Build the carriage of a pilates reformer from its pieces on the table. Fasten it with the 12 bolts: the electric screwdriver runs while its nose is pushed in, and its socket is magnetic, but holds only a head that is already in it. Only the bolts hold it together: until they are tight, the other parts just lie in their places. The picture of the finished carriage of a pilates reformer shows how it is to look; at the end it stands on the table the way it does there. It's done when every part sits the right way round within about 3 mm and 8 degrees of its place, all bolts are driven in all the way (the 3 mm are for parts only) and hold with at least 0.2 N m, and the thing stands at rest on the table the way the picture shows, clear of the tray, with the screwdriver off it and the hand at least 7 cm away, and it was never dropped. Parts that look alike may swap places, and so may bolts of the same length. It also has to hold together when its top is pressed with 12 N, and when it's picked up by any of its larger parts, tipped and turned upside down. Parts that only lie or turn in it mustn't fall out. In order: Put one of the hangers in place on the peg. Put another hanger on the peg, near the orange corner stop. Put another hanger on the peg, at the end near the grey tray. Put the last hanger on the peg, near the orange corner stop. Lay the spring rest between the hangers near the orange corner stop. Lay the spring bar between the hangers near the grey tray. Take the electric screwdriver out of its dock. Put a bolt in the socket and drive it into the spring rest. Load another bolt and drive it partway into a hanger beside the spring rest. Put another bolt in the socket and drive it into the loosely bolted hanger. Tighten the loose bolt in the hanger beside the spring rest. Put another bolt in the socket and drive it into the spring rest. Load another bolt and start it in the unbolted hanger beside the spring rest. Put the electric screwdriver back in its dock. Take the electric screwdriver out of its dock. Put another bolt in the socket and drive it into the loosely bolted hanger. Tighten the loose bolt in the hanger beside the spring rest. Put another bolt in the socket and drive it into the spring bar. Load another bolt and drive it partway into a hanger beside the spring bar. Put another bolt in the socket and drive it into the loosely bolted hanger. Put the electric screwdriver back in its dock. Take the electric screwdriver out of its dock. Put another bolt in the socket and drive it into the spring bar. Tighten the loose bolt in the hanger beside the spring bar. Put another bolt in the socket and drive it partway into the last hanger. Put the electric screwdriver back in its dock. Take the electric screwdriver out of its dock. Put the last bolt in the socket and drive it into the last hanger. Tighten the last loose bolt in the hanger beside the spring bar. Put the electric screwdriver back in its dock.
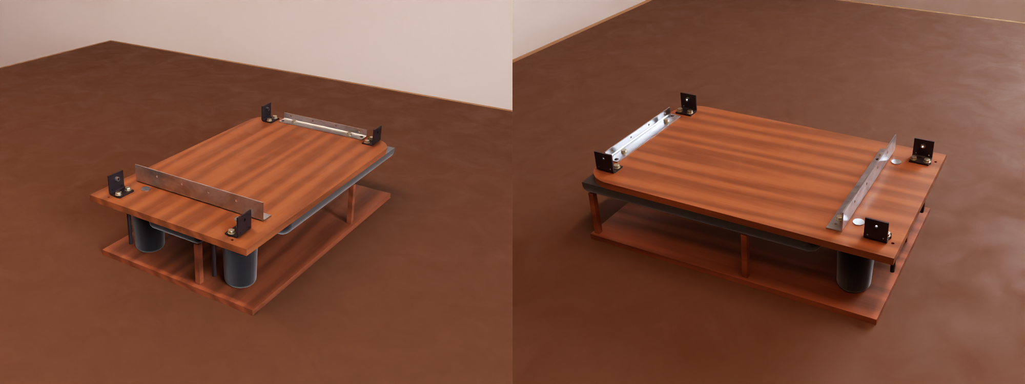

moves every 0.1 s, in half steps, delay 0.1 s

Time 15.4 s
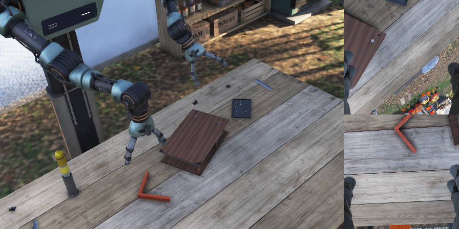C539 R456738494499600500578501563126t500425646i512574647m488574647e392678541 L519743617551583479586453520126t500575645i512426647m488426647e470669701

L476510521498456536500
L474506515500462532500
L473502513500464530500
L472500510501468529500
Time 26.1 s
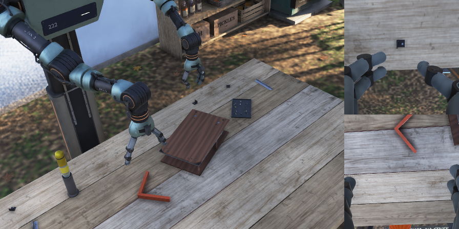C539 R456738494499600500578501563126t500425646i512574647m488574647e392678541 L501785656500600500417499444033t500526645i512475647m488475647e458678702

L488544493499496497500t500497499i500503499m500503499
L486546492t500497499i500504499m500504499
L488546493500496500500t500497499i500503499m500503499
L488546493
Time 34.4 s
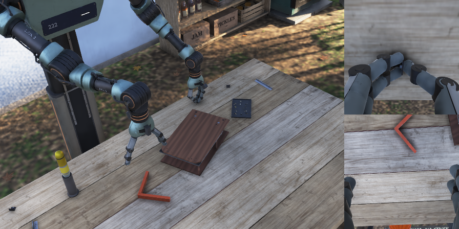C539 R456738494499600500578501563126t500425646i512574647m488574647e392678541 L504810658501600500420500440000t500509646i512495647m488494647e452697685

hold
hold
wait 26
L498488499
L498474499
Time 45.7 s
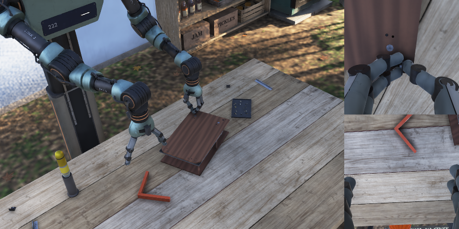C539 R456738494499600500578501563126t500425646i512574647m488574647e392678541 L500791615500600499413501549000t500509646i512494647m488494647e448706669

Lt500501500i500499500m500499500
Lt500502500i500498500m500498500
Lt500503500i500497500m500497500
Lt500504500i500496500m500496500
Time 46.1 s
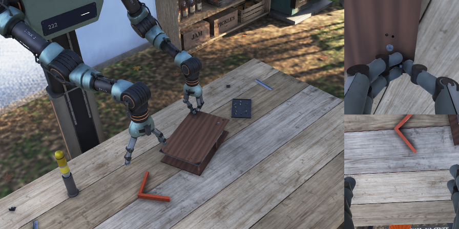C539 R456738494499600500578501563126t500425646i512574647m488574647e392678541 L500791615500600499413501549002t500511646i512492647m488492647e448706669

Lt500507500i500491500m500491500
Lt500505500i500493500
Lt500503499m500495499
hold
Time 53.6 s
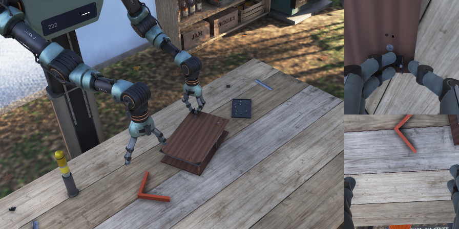C539 R456738494499600500578501563126t500425646i512574647m488574647e392678541 L500789615500600499413501549016t500518645i512484647m488484646e448705671

L506440518500510500500t500502500i500497500m500497500
L517452544500526500500t500511500i500489500m500489500
L526474573502544501500t500516500i500483500m500484500
L532486589500554500500
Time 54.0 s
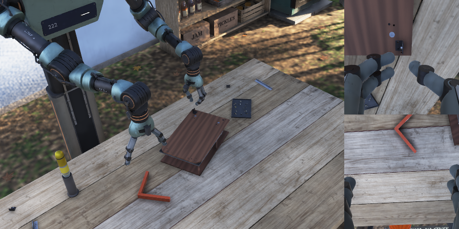C539 R456738494499600500578500563126t500425646i512574647m488574647e392678541 L503779622500600499421501561029t500524646i512478647m488478646e455697683

L536490591500556500500m500492500
L536496591500556500500
L538500587500554500500
L538502587500554500500
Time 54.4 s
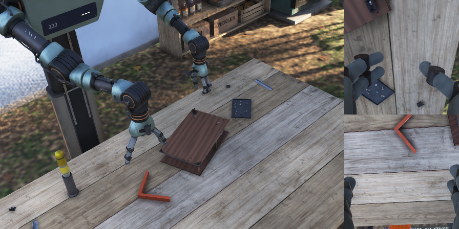C539 R456738494499600500578501563126t500425646i512574647m488574647e392678541 L512778642500600499453500588049t500534645i512467647m488468646e463683695

L534504585500554500500
L533506583500552500500
L533506577500548500500
L527508561501538498500
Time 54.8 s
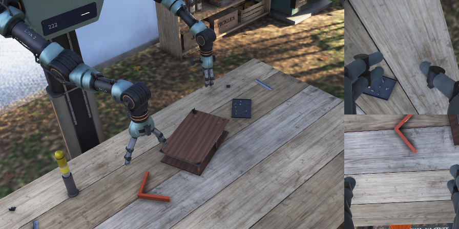C539 R456738494499600500578501563126t500425646i512574647m488574647e392678541 L520780661499600499491500600050t500534645i512467647m488467646e468675698

L516510541501526498500
L504504521500514500500
hold
L497498501
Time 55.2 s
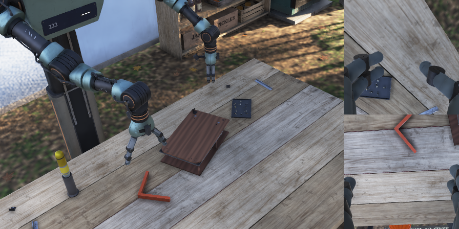C539 R456738494499600500578501563126t500425646i512574647m488574647e392678541 L524782668499600499508501600050t500534645i512467647m488467646e468675698

hold
hold
hold
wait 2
B500503500
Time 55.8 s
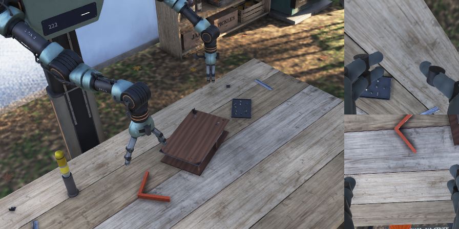C539 R456738494499600500578501563126t500425646i512574647m488574647e392678541 L524782668499600500508500600050t500534645i512467647m488467646e468675698

B500513500
B500527500
L504502506500500500500 B500540500
B500549501
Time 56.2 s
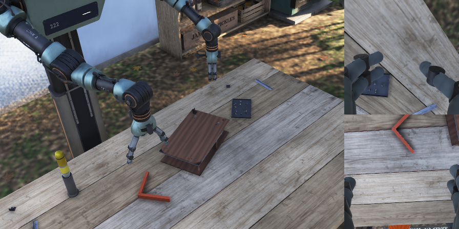C539 R461738497500600501578500563126t500425646i512574647m488574647e400678547 L529781672500600500508500600050t500534645i512467647m488467646e476675705

B500551501
B500544500
B500533500
B500517500
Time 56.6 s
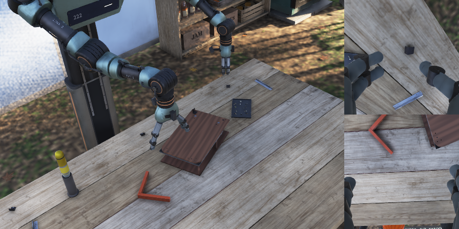C539 R480738513499600500577501563126t500425646i512574647m488574647e415678560 L548783688499600499508501600050t500534645i512467647m488467646e491675717

hold
hold
hold
hold
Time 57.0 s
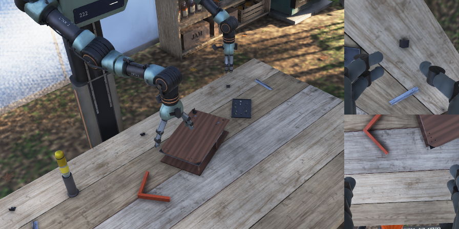C539 R479738512499600500578500563126t500425646i512574647m488574647e415679560 L547781687500600500508500600050t500534645i512467647m488467646e492675718

hold
hold
L497498501
hold
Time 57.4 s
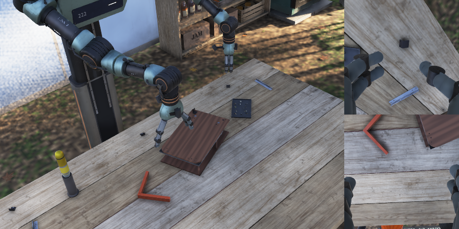C539 R481738514499600500577501563126t500425646i512574647m488574647e416678560 L548782688499600500508500600050t500534645i512467647m488467646e492675718

hold
hold
hold
hold
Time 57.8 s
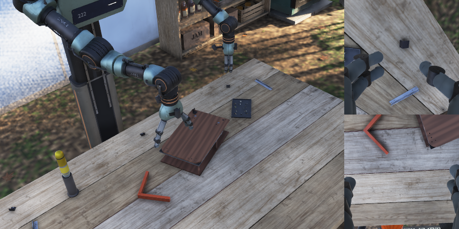C539 R480738513499600500578500563126t500425646i512574647m488574647e416678560 L548781688499600500508500600050t500534645i512467647m488467646e492675718

hold
hold
hold
hold
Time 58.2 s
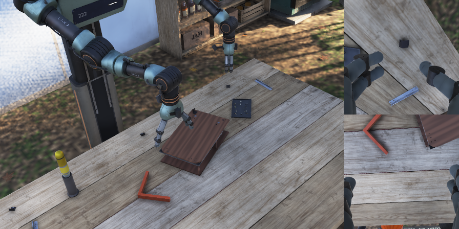C539 R480738513499600500577501563126t500425646i512574647m488574647e416678560 L548782688499600500508500600050t500534645i512467647m488467646e492675718

hold
hold
hold
hold
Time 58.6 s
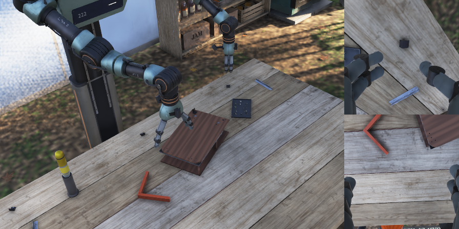C539 R480738513499600500577501563126t500425646i512574647m488574647e416678560 L548782688499600500508500600050t500534645i512467647m488467646e492675718

hold
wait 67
L493498497
L481500488
L465504475
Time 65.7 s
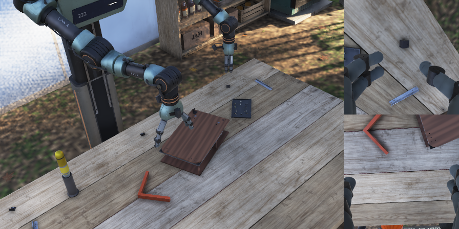C539 R480738513499600500577501563126t500425646i512574647m488574647e416678560 L547782687499600500508500600050t500534645i512467647m488467646e492675718

L445512460
L432518450500502500500
L429522447
L428526444
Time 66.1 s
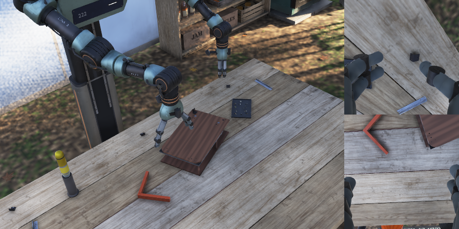C539 R480738513499600500577501563126t500425646i512574647m488574647e416678560 L535785678499600500509500600050t500534645i512467647m488467646e485681718

R497498501 L427528442
L429528442500502500500
L432528446
L438528451
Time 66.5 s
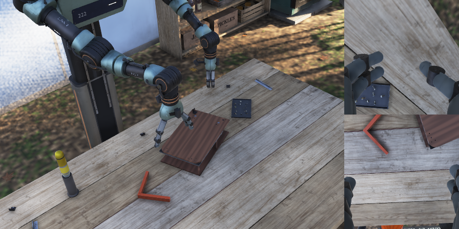C539 R480738513499600500577501563126t500425646i512574647m488574647e416678560 L520792666499600500510500600050t500534645i512467647m488467646e472693713

L455524466
L472518480
L486508492
hold
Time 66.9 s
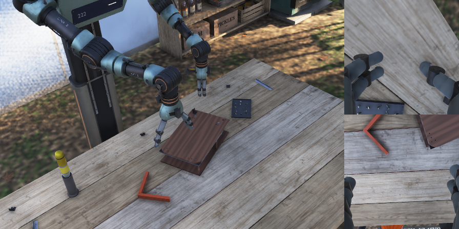C539 R480738513499600500577501563126t500425646i512574647m488574647e416678560 L512797659499600500510500600050t500534645i512467647m488467646e465698709

hold
hold
hold
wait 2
B500501500
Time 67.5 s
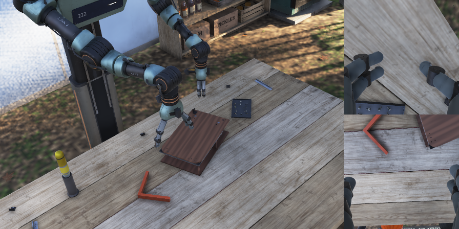C539 R480738513499600500577501563126t500425646i512574647m488574647e416678560 L512797659499600500510500600050t500534645i512467647m488467646e466698709

B500507500
B500520501
B500534501
L506504507498500499500 B500546501
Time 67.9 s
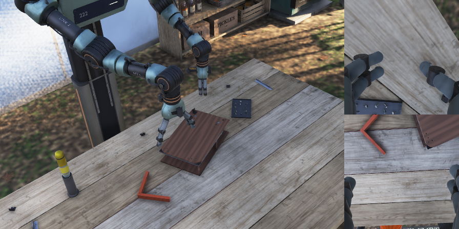C539 R485738517500600501577500563126t500425646i512574647m488574647e422678565 L516796663500600501509499600050t500534645i512467647m488467646e472698714

B500555501
B499558502
B499557502
B500553501
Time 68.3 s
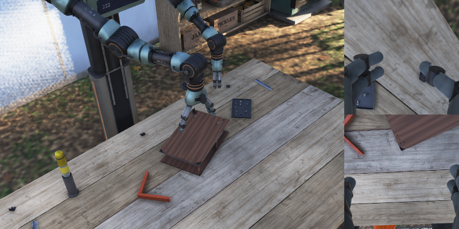C539 R507738536499600500577501564126t500425646i512574647m488574647e442678581 L538798681500600499509501600050t500534645i512467647m488467646e490698731

B500544500
L492494494 B500533501
B500518501
hold
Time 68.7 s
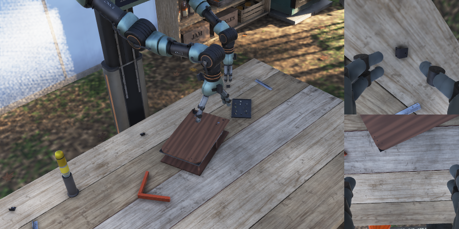C539 R519738545499600500577501564126t500425646i512574647m488574647e453678591 L549797691500600499509501600050t500534645i512467647m488467646e501698740

hold
hold
hold
hold
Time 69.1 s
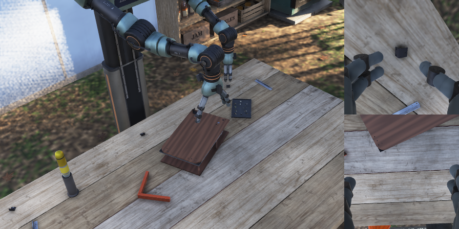C539 R517738544499600500577500564126t500425646i512574647m488574647e453678591 L547797690500600500509500600050t500534645i512467647m488467646e501698740

hold
hold
hold
hold
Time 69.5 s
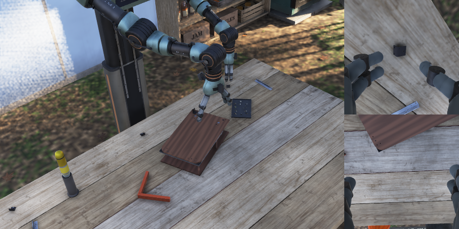C539 R519738545499600500577501564126t500425646i512574647m488574647e453678591 L549797691500600500509500600050t500534645i512467647m488467646e501698740

hold
R497498501
hold
hold
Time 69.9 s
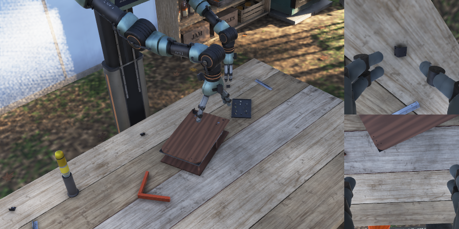C539 R518738544499600500577501564126t500425646i512574647m488574647e453678591 L548797690500600500509500600050t500534645i512467647m488467646e501698740

hold
hold
hold
hold
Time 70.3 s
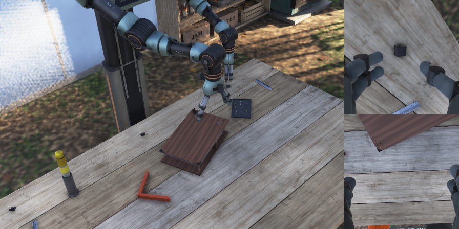C539 R518738545499600500577501564126t500425646i512574647m488574647e453678591 L548797691500600500509500600050t500534645i512467647m488467646e501698740

R496498500
hold
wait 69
Lt500496500i500505500m500504500
L499504497507500499500t500488500i500513500m500512500
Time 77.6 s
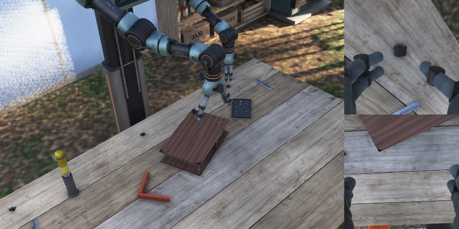C539 R518738545499600500577501564126t500425646i512574647m488574647e453678591 L548797691500600500509500600050t500534645i512467647m488467646e501698740

L498510495516500498500t500488500i500513500m500512500
L497512492518502499500t500495500i500504499m500504500
L497512492518502499500t500496499i500504499m500503499
L499512493520500499500t500493498i500506498m500505499
